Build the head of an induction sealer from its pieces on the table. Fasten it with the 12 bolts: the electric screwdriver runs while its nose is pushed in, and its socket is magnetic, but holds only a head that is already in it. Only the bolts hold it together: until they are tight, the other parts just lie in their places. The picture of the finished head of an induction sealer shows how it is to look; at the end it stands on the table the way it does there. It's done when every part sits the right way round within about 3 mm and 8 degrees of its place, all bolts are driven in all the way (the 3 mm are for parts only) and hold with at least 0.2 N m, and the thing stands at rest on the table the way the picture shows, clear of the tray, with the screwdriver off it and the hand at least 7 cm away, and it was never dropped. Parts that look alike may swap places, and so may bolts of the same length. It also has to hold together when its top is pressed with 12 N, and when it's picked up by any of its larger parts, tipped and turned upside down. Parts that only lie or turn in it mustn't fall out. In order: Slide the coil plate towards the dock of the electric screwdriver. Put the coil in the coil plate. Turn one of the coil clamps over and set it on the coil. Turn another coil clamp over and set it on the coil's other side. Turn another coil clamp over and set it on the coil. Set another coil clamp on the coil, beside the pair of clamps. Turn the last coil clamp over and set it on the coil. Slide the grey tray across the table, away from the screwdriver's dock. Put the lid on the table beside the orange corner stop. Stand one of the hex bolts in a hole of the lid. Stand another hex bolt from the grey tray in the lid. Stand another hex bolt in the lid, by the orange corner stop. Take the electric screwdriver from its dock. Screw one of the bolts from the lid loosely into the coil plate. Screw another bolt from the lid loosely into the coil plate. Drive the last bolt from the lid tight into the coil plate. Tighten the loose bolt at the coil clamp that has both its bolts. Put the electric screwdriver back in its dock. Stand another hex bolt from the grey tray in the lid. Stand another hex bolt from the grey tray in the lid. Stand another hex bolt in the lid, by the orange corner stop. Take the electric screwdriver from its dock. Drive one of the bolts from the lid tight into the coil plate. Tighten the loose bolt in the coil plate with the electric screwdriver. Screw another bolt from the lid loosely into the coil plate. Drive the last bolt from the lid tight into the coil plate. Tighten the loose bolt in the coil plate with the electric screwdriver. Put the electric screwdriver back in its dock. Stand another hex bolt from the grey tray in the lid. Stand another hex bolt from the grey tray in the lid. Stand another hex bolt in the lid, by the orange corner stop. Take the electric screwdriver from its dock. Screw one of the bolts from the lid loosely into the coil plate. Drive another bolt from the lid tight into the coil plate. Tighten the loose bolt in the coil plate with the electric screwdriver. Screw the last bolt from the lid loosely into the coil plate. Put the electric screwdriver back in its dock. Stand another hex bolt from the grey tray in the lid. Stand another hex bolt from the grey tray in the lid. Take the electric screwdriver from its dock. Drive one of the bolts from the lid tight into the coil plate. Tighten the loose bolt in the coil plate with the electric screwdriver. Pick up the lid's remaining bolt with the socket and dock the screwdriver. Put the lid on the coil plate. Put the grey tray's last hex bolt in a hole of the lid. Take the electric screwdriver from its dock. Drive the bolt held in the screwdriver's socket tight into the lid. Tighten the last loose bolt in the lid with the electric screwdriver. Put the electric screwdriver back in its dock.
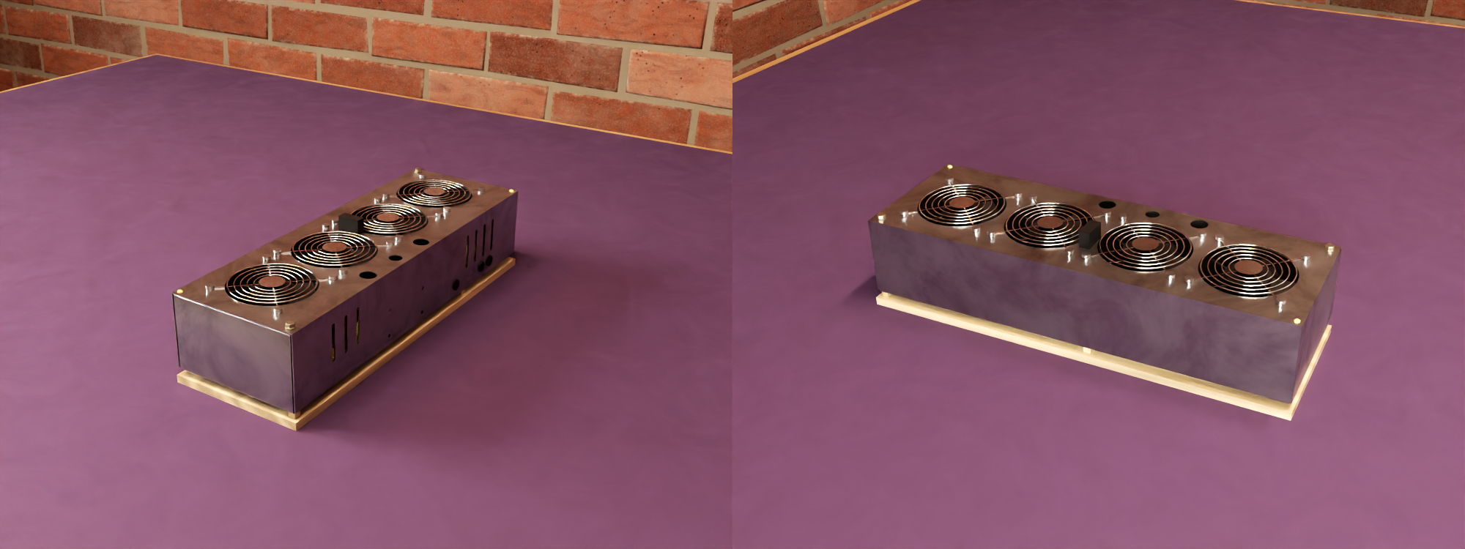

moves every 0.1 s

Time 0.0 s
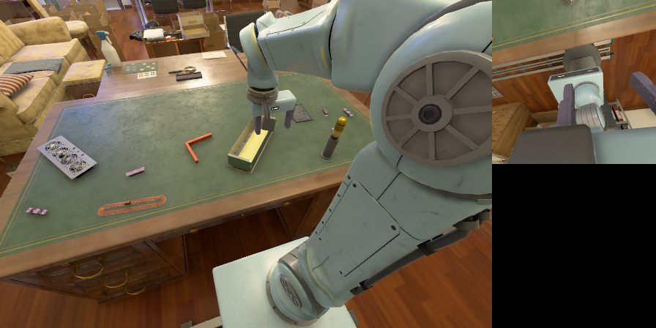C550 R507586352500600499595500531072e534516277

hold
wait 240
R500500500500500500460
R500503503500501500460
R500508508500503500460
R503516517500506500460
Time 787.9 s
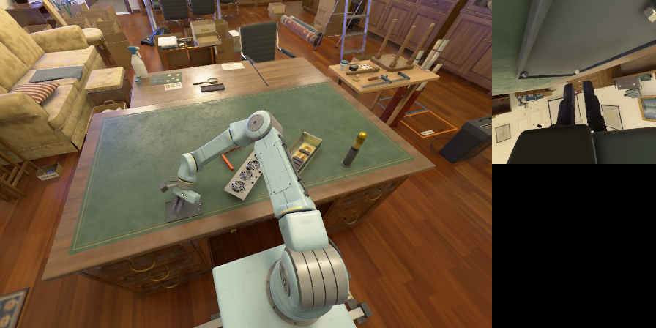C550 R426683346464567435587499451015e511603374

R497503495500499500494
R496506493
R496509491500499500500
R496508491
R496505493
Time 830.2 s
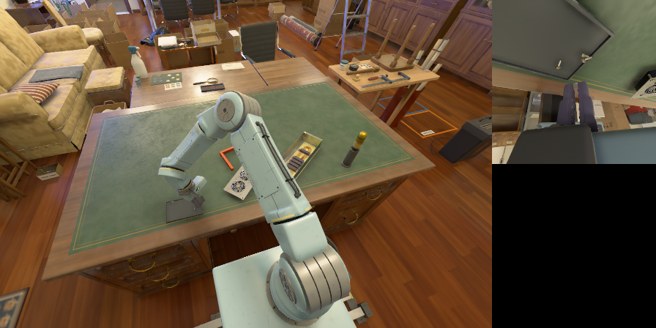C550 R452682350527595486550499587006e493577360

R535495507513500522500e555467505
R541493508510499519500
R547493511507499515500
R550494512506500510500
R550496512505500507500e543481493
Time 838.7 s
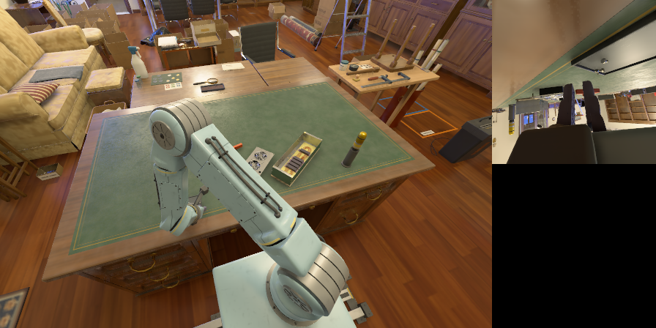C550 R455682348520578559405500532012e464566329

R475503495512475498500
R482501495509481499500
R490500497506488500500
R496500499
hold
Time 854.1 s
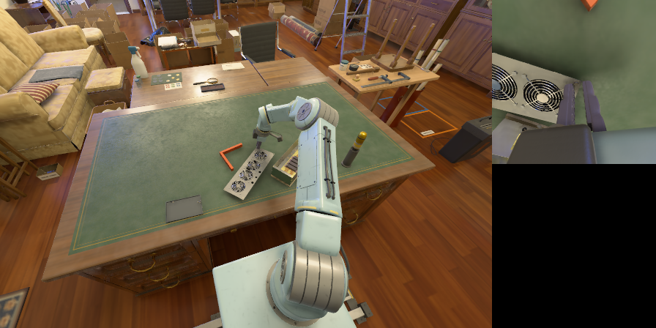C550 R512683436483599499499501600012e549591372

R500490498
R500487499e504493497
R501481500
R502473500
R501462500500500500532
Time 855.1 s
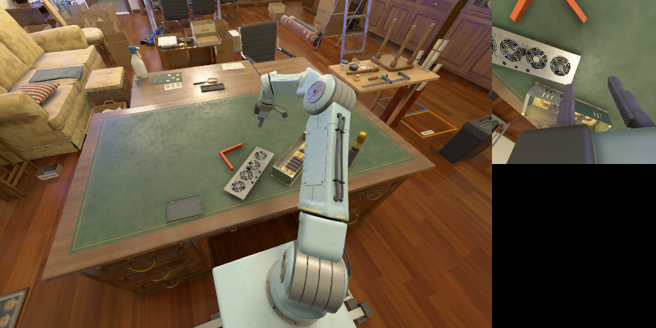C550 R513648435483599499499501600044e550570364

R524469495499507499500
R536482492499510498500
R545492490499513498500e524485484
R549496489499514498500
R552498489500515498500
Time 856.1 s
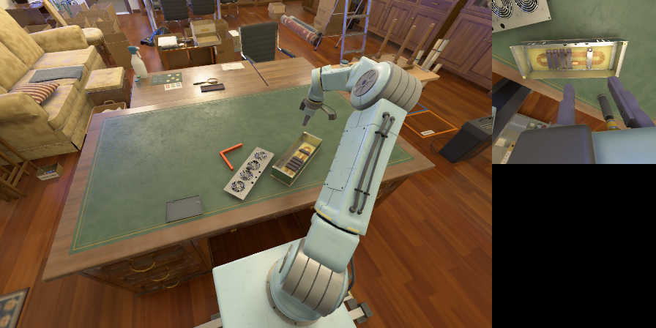C550 R563637425492600504549501587044e569555348

R549499489498514498500e518500490
R553499488498515498500
R554499487498515498500
R552499489499515498500
R552499490498515498500
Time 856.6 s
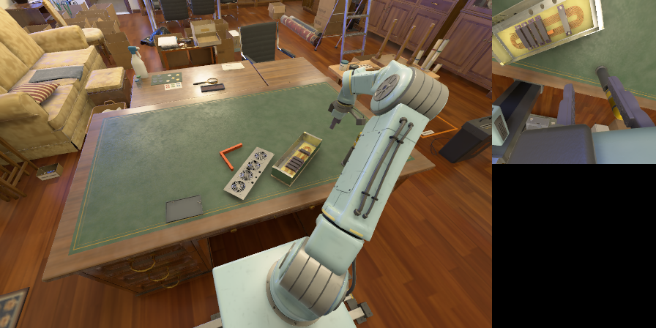C550 R591636419496600502572501570044e579556342

R553499487498515498500
R552499487498514498500
R550499488498513498500
R540499491498511499500
R527498494499508499500
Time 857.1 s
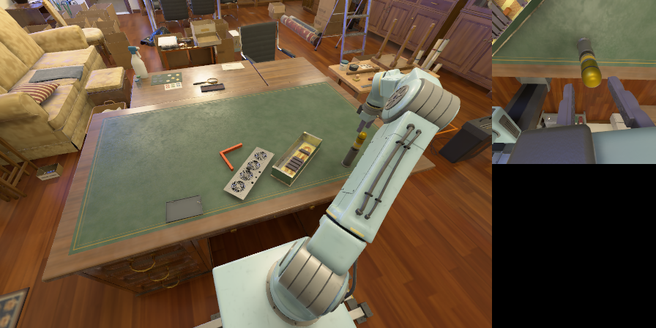C550 R617636413499600499586502550044e587561341

R514497497500504499500
hold
hold
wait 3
R500500500500501500500
hold
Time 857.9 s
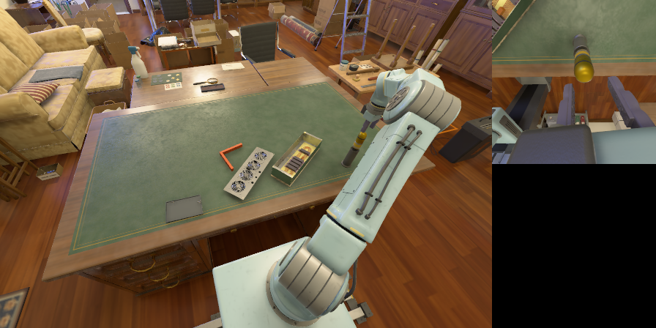C550 R619635412499600499588501548044e588561341

hold
R500501500
R500507500
R500514500
R500524500e507510502
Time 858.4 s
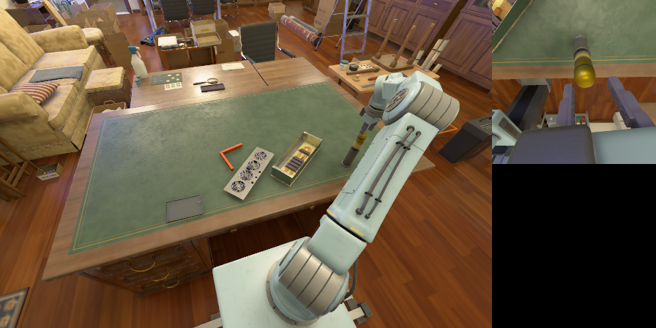C550 R619639413499600499588501548044e588562341

R500530499
R500530498
R499525499
R499518500
R499513500500500500492
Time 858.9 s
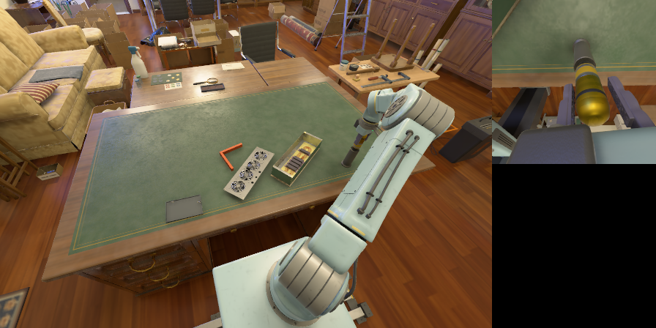C550 R619653412499600499588501548044e591568343

R500507501
R502505501
R502504501
hold
R500501500
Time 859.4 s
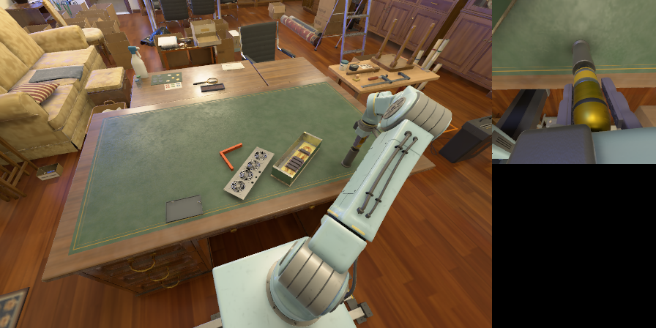C550 R619655412499600499588501548036e592570344

R500501500500500500464
hold
hold
hold
hold
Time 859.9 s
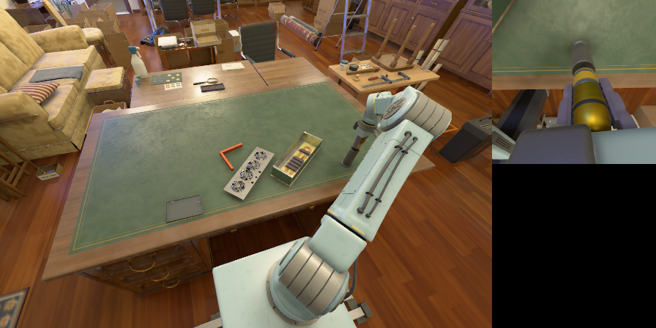C550 R619655412499600499588501548033e592570344

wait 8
R500498500
R499494500
R499487500
R500475500
R502464500
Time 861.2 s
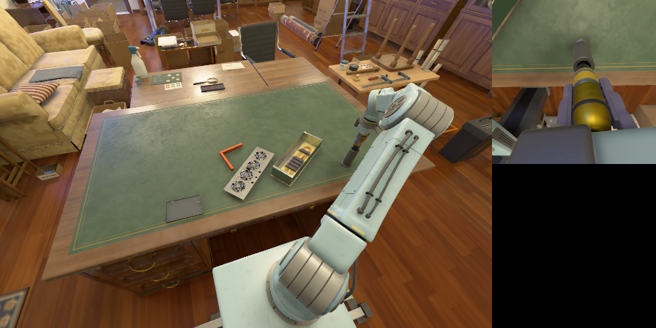C550 R619650412499600499588501548033e591567343

R502453499
R501449499
R499455500
R497467501
R493483502500498500500
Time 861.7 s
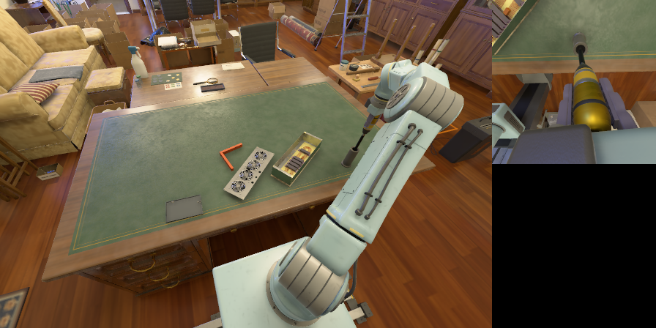C550 R619627412499600499588501548033e586559340

R485494504500496500500
R469502507499494500500e491493501
R455505509500492500500
R449507509500490499500
R449509510500489500500
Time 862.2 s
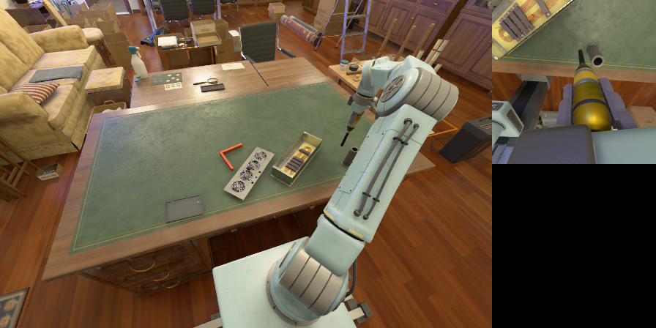C550 R601628416500600499581501559033e580555341

R448510513500489500500
R448510514500489500500
R446508512500489500500
R448507509500489500500
R448506508500489500500
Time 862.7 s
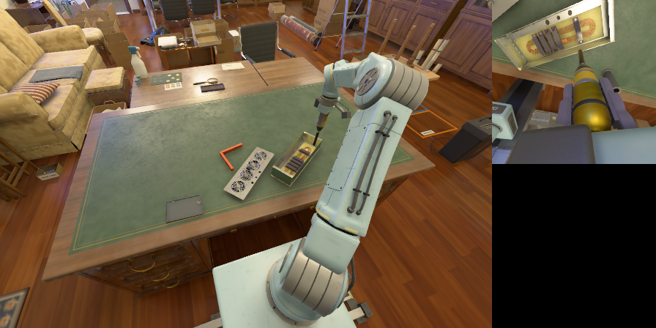C550 R572633422500600498567501574033e569553346

R447506509500489500500
R447506511501489500500
R446505512501489500500e480507514
R445504513500489500500
R444504513500489500500
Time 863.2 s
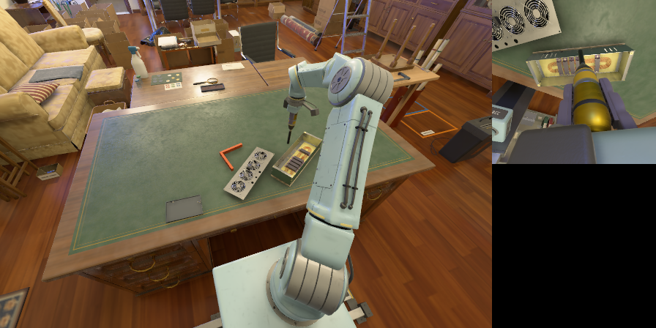C550 R543636428500600499550501587033e556556353

R444505511500488500500
R448506509500489500500
R452510509500490501500
R458514509500491501500
R470514506500494500500
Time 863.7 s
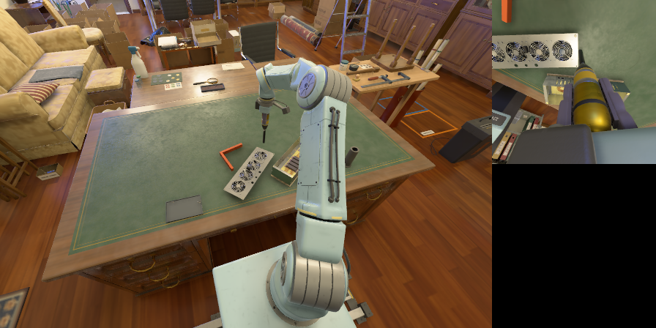C550 R516642433500600498531502595033e542563361

R482510503501497500500
R492504501501498500500
hold
hold
hold
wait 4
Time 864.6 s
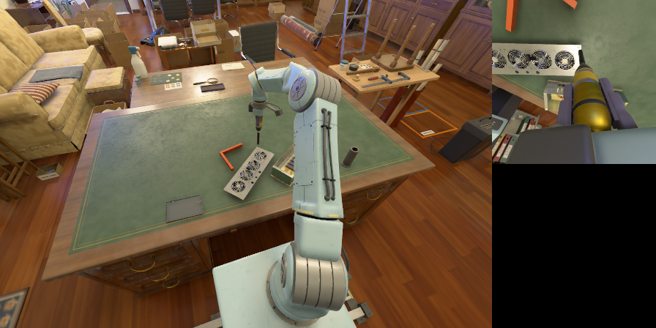C550 R511645434500600499528501596033e539565363

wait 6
R499503499
R497508499
R496510499
R496510498
R498508498
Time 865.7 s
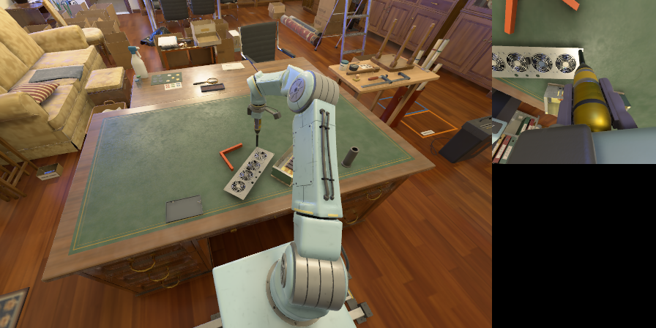C550 R510648433501600499528501596033e539567364

R500505499
R500502500
R500500500
hold
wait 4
R502500500
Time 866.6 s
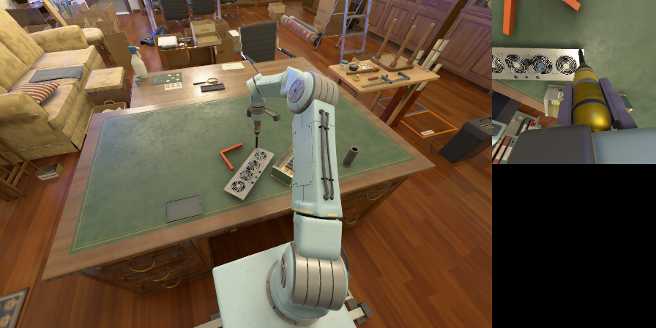C550 R509650433500600499528501596033e538567364

R505500500
R503500501
R497500502
R497500501
R502500500
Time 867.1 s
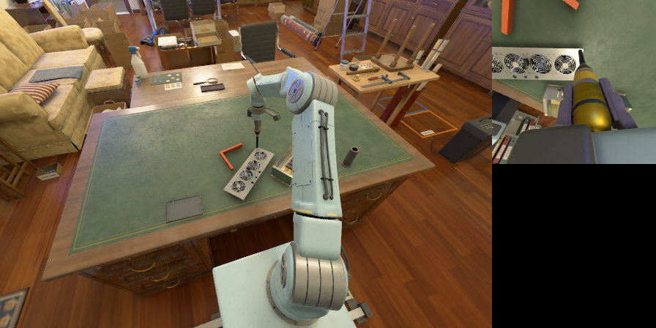C550 R510650433501600499528501596033e538568364

R503500501
R499500502
hold
R499500499
R501500499
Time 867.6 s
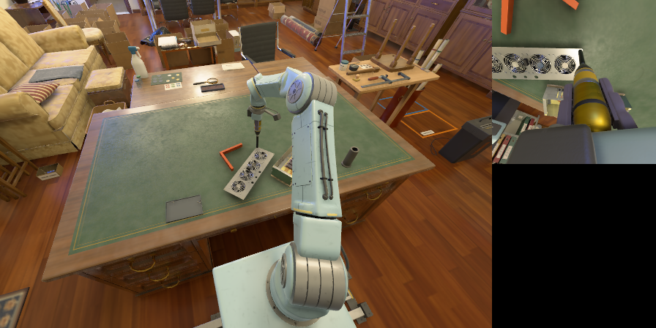C550 R510650433501600499528501596033e538568364

hold
hold
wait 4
R500501500
R500503500
R499504500
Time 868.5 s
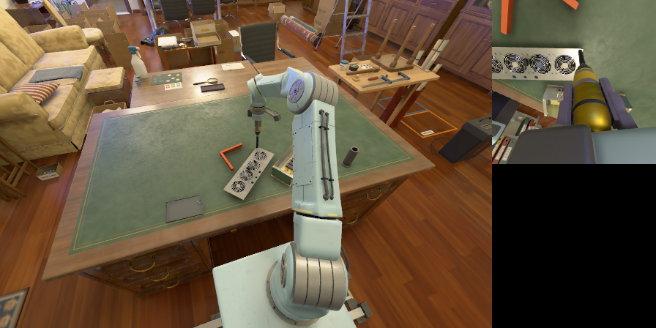C550 R510651433501600499528501596033e539568364

R499505500
hold
hold
R500500500
R500495500
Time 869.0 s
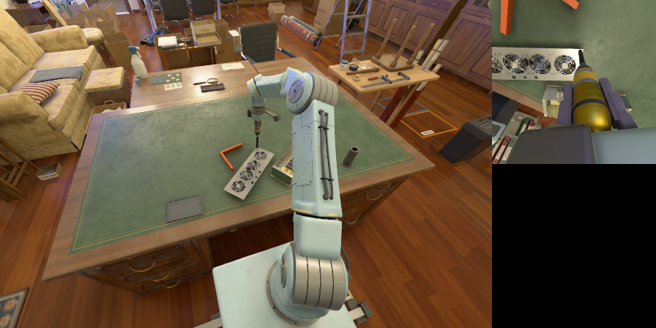C550 R510651433501600499528501596033e538568364

R500491500
R501486500
R501484501
R500484501
R500488501
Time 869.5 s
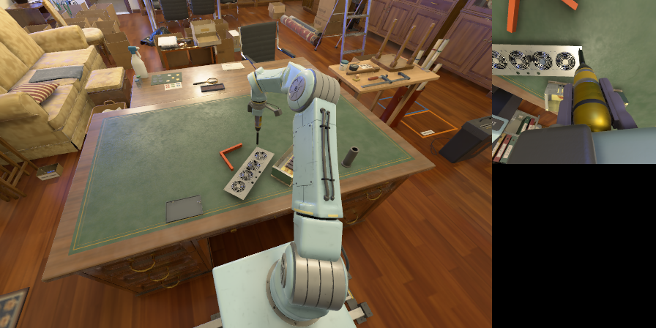C550 R510644434500600499528501596033e538565363

hold
R500499500
hold
hold
hold
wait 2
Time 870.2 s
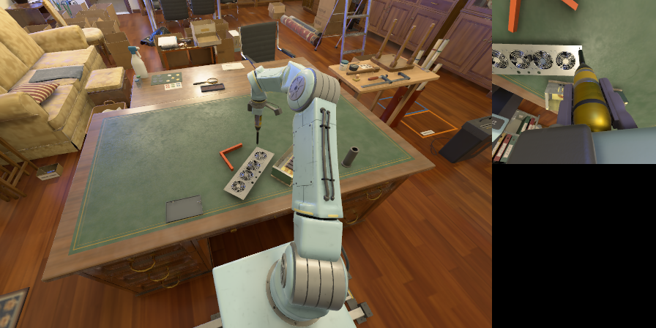C550 R510644434500600499528501596033e538565362

hold
hold
hold
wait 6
R500498500
R501492499500501500500
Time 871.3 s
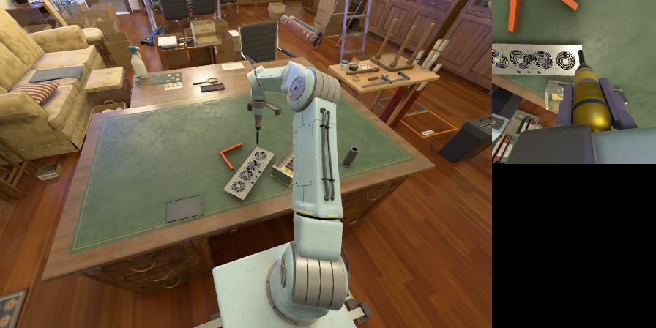C550 R510643433500600498528501596033e538565362

R504484497500503500500e505492495
R512476493500508500500
R521474488500512501500
R530479484501517501500
R538486480501523500500
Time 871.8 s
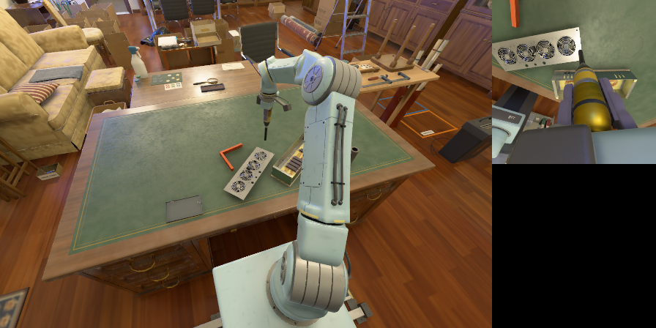C550 R521632428499600499549501587033e544556356

R543493477500526500500
R545498476500527501500
R546500475500528501500
R546500474500527500500
R544500474501526500500
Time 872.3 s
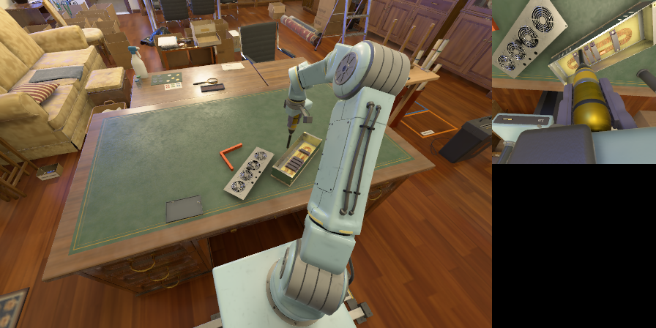C550 R543632416499600500583501556033e555544343

R543501476501526500500
R536501480500521500500
R527502486500515500500
R515506493500509500500
R507511498
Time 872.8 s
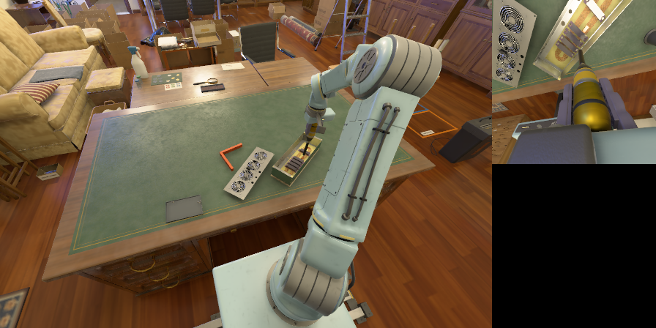C550 R560634407499600502597501524033e560540336

R501521500e506509508
R499526499500500500500
R500522499
R500514500
R500507500
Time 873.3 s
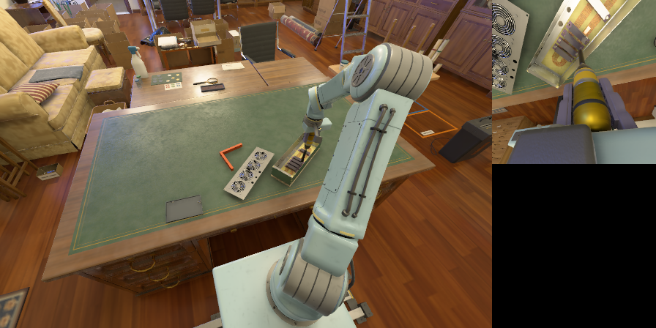C550 R560645407498600501597501524033e562544340

hold
hold
hold
hold
hold
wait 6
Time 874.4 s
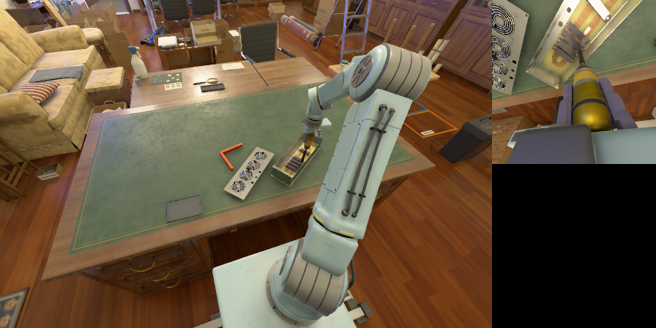C550 R560645407498600502597501524033e562545340

hold
hold
hold
hold
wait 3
R501501500
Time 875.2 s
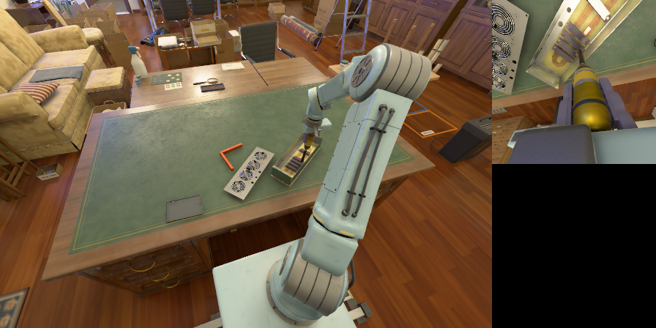C550 R560645407498600502597501524033e562545341

R503505500
R504507500
R502505500
R500504500
R500504500
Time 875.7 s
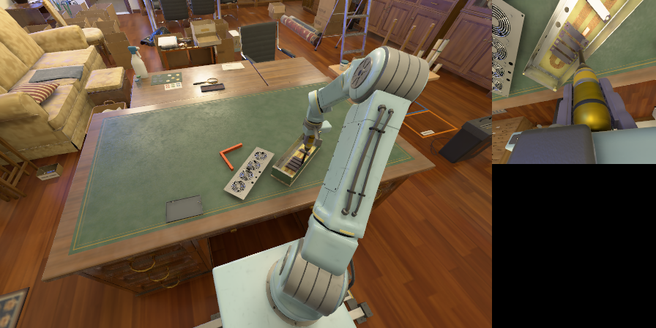C550 R561648407498600502597501524033e563546342

R500503500
R501502500
hold
R500501500
hold
